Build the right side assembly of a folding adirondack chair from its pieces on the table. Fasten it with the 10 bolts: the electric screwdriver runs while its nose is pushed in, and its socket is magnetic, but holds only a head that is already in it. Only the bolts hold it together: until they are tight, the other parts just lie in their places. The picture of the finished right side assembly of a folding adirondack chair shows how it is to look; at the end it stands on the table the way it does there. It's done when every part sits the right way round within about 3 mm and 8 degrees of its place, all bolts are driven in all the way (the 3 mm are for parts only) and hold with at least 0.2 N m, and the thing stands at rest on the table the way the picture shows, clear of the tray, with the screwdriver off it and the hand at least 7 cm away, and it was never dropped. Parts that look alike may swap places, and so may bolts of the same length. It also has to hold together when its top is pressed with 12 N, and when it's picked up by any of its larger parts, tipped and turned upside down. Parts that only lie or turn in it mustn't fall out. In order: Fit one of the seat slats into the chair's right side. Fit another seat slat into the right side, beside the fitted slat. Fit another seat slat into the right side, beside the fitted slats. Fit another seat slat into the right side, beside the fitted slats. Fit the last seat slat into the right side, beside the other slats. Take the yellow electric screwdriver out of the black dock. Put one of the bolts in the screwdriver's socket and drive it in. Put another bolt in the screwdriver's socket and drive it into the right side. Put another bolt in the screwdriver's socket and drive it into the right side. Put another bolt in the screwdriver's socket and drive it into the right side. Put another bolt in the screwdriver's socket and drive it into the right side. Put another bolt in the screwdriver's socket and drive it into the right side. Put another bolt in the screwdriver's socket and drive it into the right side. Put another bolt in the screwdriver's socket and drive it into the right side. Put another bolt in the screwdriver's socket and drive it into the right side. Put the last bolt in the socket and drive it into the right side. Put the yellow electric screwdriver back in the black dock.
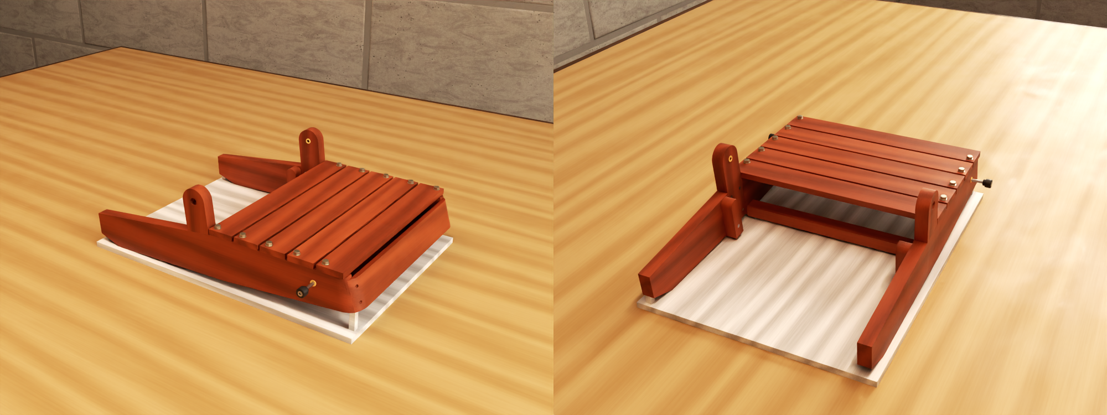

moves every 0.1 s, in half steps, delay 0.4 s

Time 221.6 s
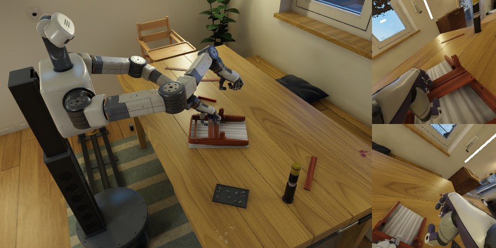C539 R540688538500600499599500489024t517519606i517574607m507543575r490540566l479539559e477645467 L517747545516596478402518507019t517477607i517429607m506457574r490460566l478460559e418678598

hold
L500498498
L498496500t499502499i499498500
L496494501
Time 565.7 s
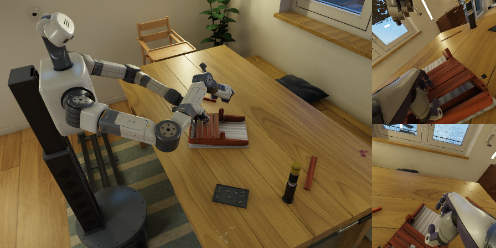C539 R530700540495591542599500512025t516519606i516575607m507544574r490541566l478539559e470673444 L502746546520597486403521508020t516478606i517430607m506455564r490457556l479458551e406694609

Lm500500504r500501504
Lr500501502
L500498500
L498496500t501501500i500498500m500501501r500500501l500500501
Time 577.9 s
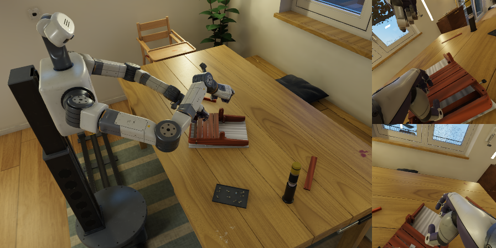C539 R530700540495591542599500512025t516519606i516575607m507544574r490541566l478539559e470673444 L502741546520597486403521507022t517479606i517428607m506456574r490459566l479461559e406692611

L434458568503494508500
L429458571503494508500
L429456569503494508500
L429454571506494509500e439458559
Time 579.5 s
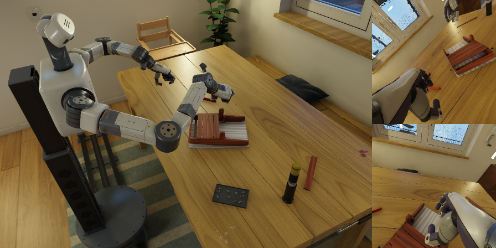C539 R530700540495591542599500512025t516519606i516575607m507544574r490541566l478539559e470673444 L454706594505600497400505493022t517479606i517428607m506456574r490459566l479461559e363665647

L479486522501498504500
hold
hold
hold
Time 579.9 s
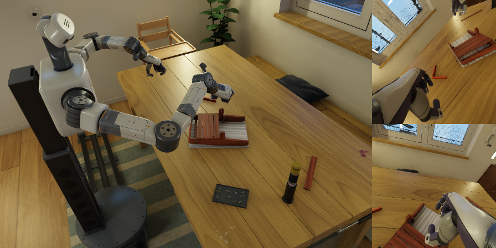C539 R530700540495591542599500512025t516519606i516575607m507544574r490541566l478539559e470673444 L442698606501600500401501489022t517479606i517428607m506456574r490459566l479461559e348659649

hold
hold
hold
hold
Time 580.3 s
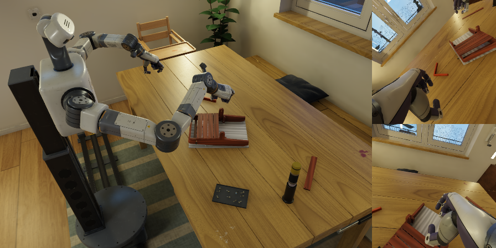C539 R530700540495591542599500512025t516519606i516575607m507544574r490541566l478539559e470673444 L440696608500600500401500489022t517479606i517428607m506456574r490459566l479461559e345657649

B500498503
B500494510
B501488520
B501481531
B500474541
B499469549
B498464557
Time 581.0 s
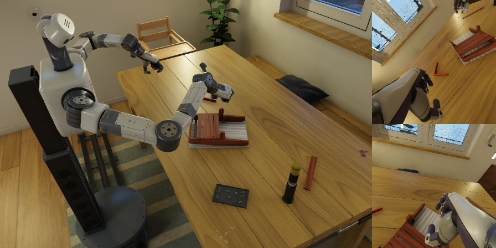C539 R530700541495591542599500512025t516519606i516575607m507544574r490541566l478539559e471673444 L439696608500600500401500488022t517479606i517428607m506456574r490459566l479461559e344657648

B497459564
L500500500 B494455570
B491451575
B488448578
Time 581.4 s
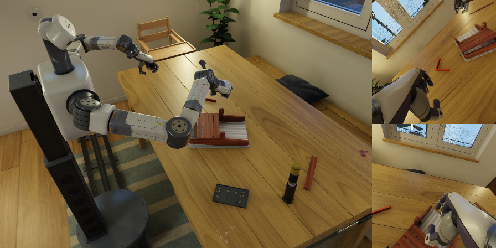C539 R529700552490591541597500524025t516519606i516575607m507544574r490541566l478539559e481673449 L431696608500600500403500476022t517479606i517428607m506456574r490459566l479461559e332657637

B484447581
B480447583
B478448584
B475449583
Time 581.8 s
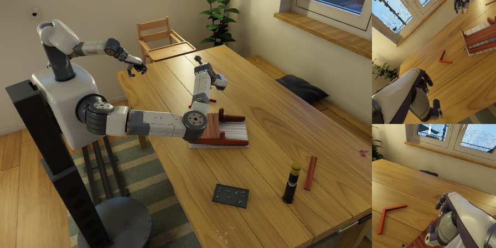C539 R521700568482591538590500543025t516519606i516575607m507544574r490541566l478539559e496673458 L414696604500600500410500457022t517479606i517428607m506456574r490459566l479461559e311657612

B472453581
B471458577
B471462573
B472467566
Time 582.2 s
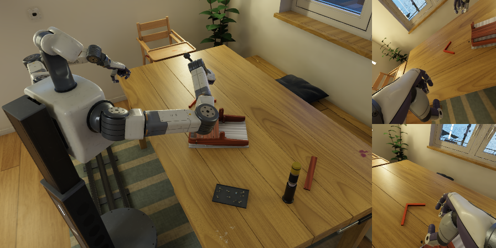C539 R505700581473591533577500563025t516519606i516575607m507544574r490541566l478539559e506673468 L392696591500600500422500437022t517479606i517428607m506456574r490459566l479461559e290657574

B474472560
B476477552
B479482545
B483487535
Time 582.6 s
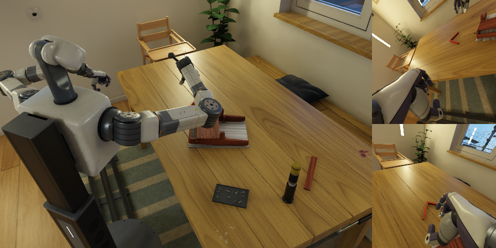C539 R482699587467591526561500579025t516519606i516575607m507544574r490541566l478539559e509673478 L370696571500600500439500421022t517479606i517428607m506456574r490459566l479461559e275657532

B488491526
B493494516
hold
hold
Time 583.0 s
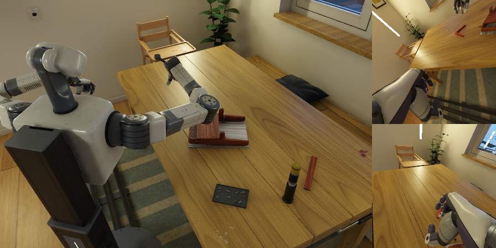C539 R463700588463591520548500588025t516519606i516575607m507544574r490541566l478539559e507673484 L355696554500600500452500412022t517479606i517428607m506456574r490459566l479461559e267657501

hold
hold
hold
hold
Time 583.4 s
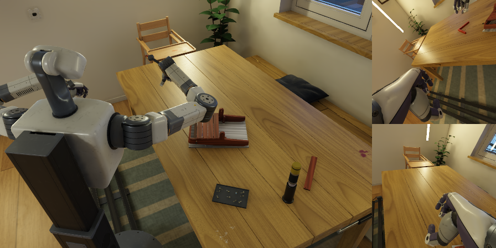C539 R456700588462591518543500590025t516519606i516575607m507544574r490541566l478539559e506673486 L350696548500600500457500410022t517479606i517428607m506456574r490459566l479461559e265657490

hold
hold
hold
hold
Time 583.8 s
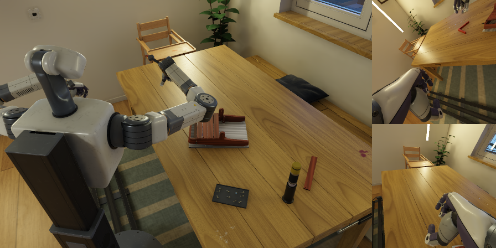C539 R456700588462591518543500590025t516519606i516575607m507544574r490541566l478539559e506673486 L350696549500600500456500410022t517479606i517428607m506456574r490459566l479461559e265657491

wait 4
R500502500 L500502500
R500506500 L500506500
R500508500 L500508500
R500510500 L500510500e500512500
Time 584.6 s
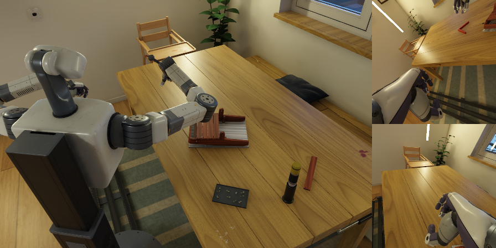C539 R456700588462591518543500590025t516519606i516575607m507544574r490541566l478539559e506673486 L350696549500600500456500410022t517479606i517428607m506456574r490459566l479461559e265657490

R500512500 L500510500
R500514500 L500512500e500518500
R500512500 L500512500
R500516500e500520500 L500518500e500520500
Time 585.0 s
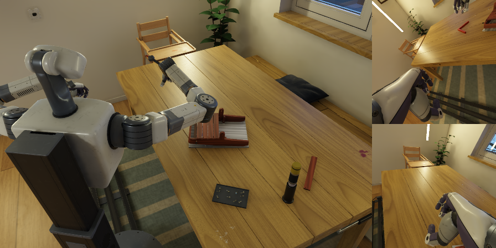C539 R456701588462591518543500590025t516519606i516575607m507544574r490541566l478539559e506673486 L350697549500600500456500410022t517479606i517428607m506456574r490459566l479461559e265658490

R500518500 L500520500
R500522500e500526502 L500522500e500524500
R500520500 L500520500
R500524500e500526502 L500522500e500526500
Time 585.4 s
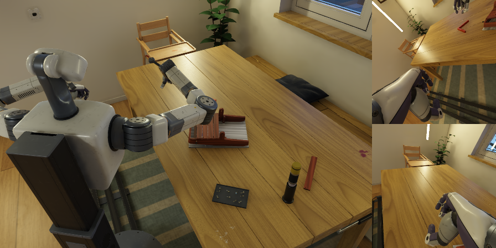C539 R456703588462591518543500590025t516519606i516575607m507544574r490541566l478539559e506676486 L350700548500600500456500410022t517479606i517428607m506456574r490459566l479461559e265660490

R500522500 L500522500e500526500
R500528500 L500526500
R500524500e500526500 L500526500e500526500
R500528500 L500528500e500530500
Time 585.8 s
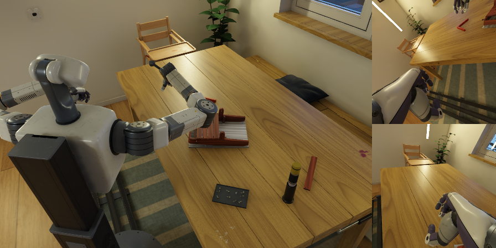C539 R456708588462591518543500590025t516519606i516575607m507544574r490541566l478539559e506680486 L350704549500600500456500410022t517479606i517428607m506456574r490459566l479461559e265664490

R500530500 L500528500e500534500
R500526502e500528502 L500526502e500528500
R500528500 L500530500e500528500
R500530498e502530500 L500530500e500530500
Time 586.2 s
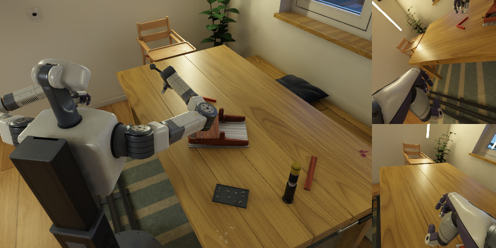C539 R456713588462591518543500590025t516519606i516575607m507544574r490541566l478539559e505685486 L350710548500600500456500410022t517479606i517428607m506456574r490459566l479461559e265669490

R500528500 L500528500e500528500
R500530500e500532500 L500528500e500530500
R500526500 L500528500
R500528500e500528500 L500528500e500528500
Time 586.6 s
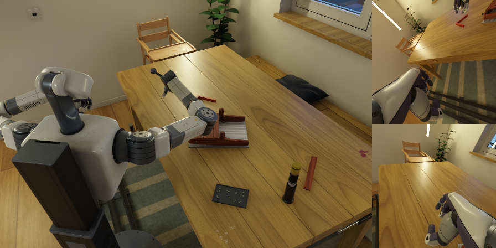C539 R456719588462591518543500590025t516519606i516575607m507544574r490541566l478539559e505691486 L350715549500600500457500410022t517479606i517428607m506456574r490459566l479461559e265675490

R500526500 L500528500e500530500
R500530500 L500528500
R500524502e500526502 L500524500e500526500
R500526500 L500524498
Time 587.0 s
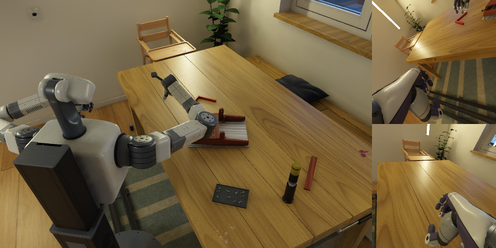C539 R456724588462591518543500590025t516519606i516575607m507544574r490541566l478539559e506696486 L350721549500600500456500410022t517479606i517428607m506456574r490459566l479461559e265681490

R500524498e502530502 L500524498e500530500
R500518500 L500520502
R500522500e502524502 L500522500e500524502
R500518502 L500518500
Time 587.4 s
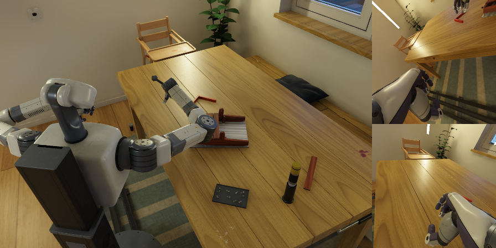C539 R456730588462591518543500590025t516519606i516575607m507544574r490541566l478539559e505701486 L350726548500600500456500410022t517479606i517428607m506456574r490459566l479461559e265686490

R500520500 L500518500e500522500
R500512500 L500514500
R500514498e500518500 L500516500
R500512500 L500512500
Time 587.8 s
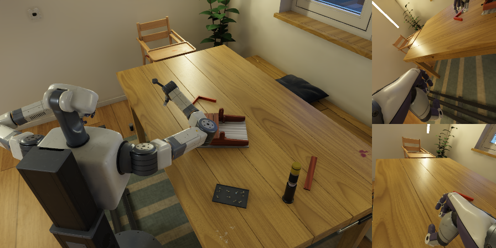C539 R456734588462591519543500590025t516519606i516575607m507544574r490541566l478539559e505706486 L350730549500600500456500410022t517479606i517428607m506456574r490459566l479461559e265690490

R500512500 L500510500
L500504500
R500506498 L500506498
hold
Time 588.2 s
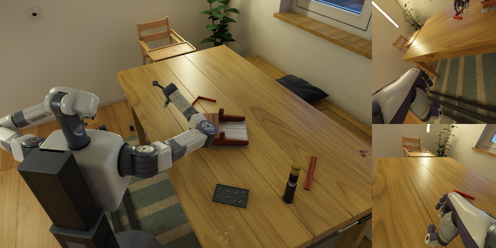C539 R456737588462591518543500590025t516519606i516575607m507544574r490541566l478539559e506709486 L350733548500600500456500410022t517479606i517428607m506456574r490459566l479461559e265694490

hold
hold
hold
hold
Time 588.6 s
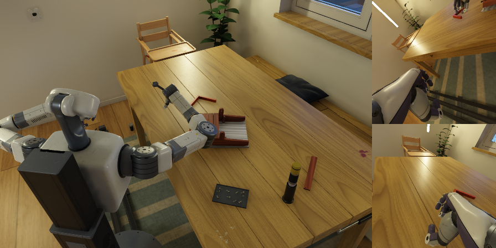C539 R456738588462591518543500590025t516519606i516575607m507544574r490541566l478539559e505710486 L350734548500600500456500410022t517479606i517428607m506456574r490459566l479461559e265695490

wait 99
R508498497
R519496491500502500500
R539492481498506500500
R556488470498510498500 L500500500
R577484461496512499500
R587482453496512499500
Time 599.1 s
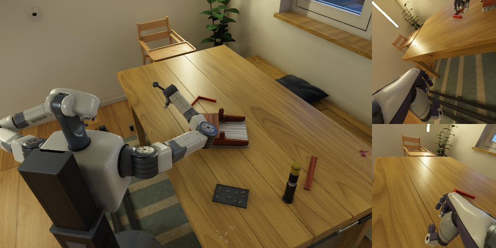C539 R457738588462591518543500590025t516519606i516575607m507544574r490541566l478539559e506710485 L350735548500600500456500410022t517479606i517428607m506456574r490459566l479461559e265695490

R599480449496514499500
R601480448496516499500e549476439
R601480450494516499500
R603480450494516499500
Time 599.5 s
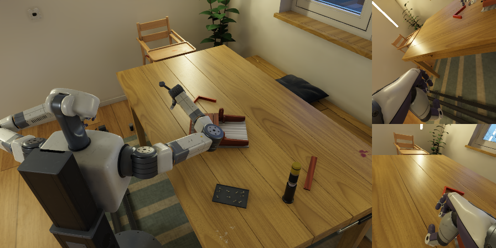C539 R469735581464591519549501587025t516519606i516575607m507544574r490541566l478539559e512709479 L350735548500600500456500410022t517479606i517428607m506456574r490459566l479461559e265695490

R603482448494516499500
R600484446493516497500
R598482445495516497500
R596482445496518499500
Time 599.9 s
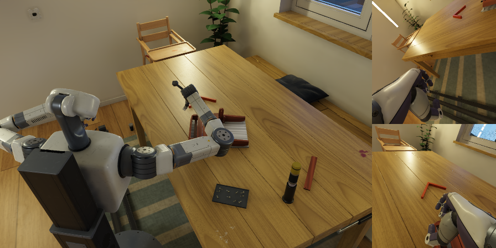C539 R489731571467592520558503581025t516519606i516575607m507544574r490541566l478539559e521706467 L350735548500600500456500410022t517479606i517428607m506456574r490459566l479461559e265695490

R600484443494520499500e522474439
R600484443493520497500
R600484443493520497500
R596488443493520497500
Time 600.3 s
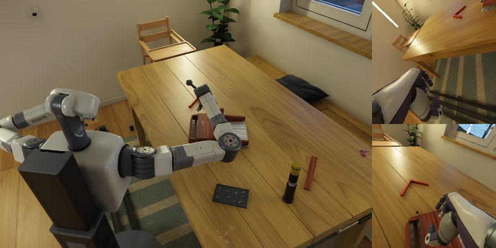C539 R509728561471593521567505574025t516519606i516575607m507544574r490541566l478539559e528702455 L350735548500600500456500410022t517479606i517428607m506456574r490459566l479461559e265695490

R598488441493520497500
R597490439493520497500
R599490437494522499500
R597494437494522499500
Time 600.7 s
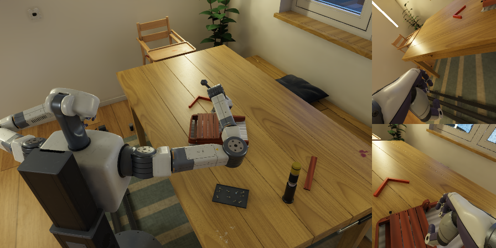C539 R529725549474594521577507564025t516519606i516575607m507544574r490541566l478539559e531697444 L350735548500600500456500410022t517479606i517428607m506456574r490459566l479461559e265695490

R595496435491522497500
R594500433491524497500
R592500434493524497500
R594500433493524497500
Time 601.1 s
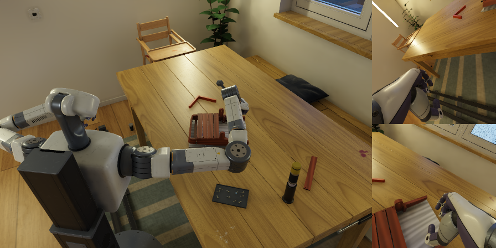C539 R549723537478596520585508551025t516519606i516575607m507544574r490541566l478539559e533694434 L350735548500600500456500410022t517479606i517428607m506456574r490459566l479461559e265695490

R594500433493524497500
R594502433491526495500
R592502432491526495500
R590500430491526497500
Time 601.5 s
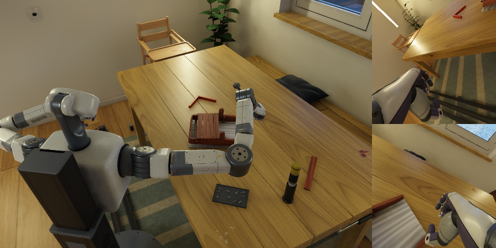C539 R568723524483597518593509537025t516519606i516575607m507544574r490541566l478539559e534692427 L350735548500600500456500410022t517479606i517428607m506456574r490459566l479461559e265695490

R589502424491528497500
R586506423491528495500
R586512423491530495500
R584516423491530495500
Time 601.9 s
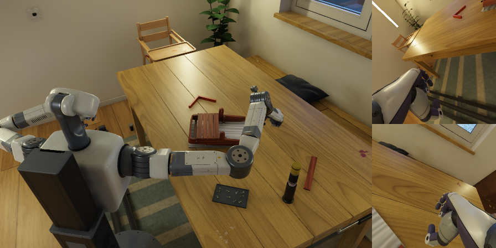C539 R587723510488598516598509520025t516519606i516575607m507544574r490541566l478539559e534690423 L350735548500600500456500410022t517479606i517428607m506456574r490459566l479461559e265695490

R578520424489532496500
R570522423489534496500
R562528423489536496500
R557534419489536496500
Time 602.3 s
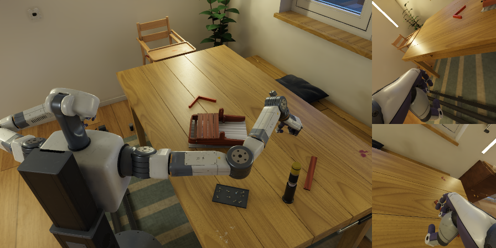C539 R604724495492599512600508499025t516519606i516575607m507544574r490541566l478539559e534690423 L350735548500600500456500410022t517479606i517428607m506456574r490459566l479461559e265695490

R546538425489534496500
R531534434489530496500
R518526452491522495500
R511518468495516497500
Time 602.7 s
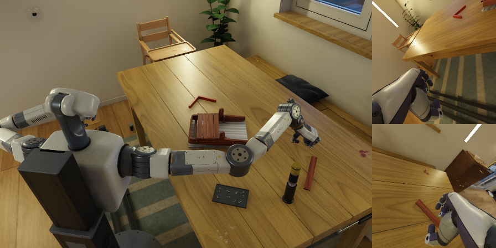C539 R618729479497600506597505476025t516519606i516575607m507544574r490541566l478539559e534691426 L350735548500600500456500410022t517479606i517428607m506456574r490459566l479461559e265695490

R506508485498508498500e500494500
R501504496
hold
hold
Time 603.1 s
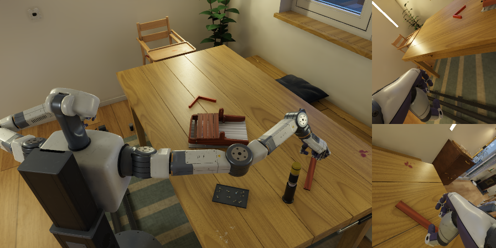C539 R624736467500600501591501458025t516519606i516575607m507544574r490541566l478539559e534693428 L350735548500600500456500410022t517479606i517428607m506456574r490459566l479461559e265695490

R500500500
hold
hold
hold
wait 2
